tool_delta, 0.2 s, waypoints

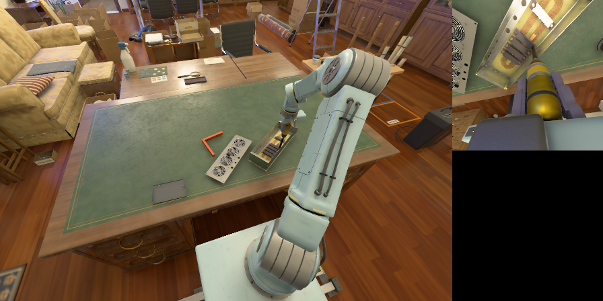R 270 591 633, -1 100 3, 97 1 23, 33. Base. Camera 1523, 0 76 65, 100 0 0

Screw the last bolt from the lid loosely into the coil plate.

R500501502500500500467 B500501500
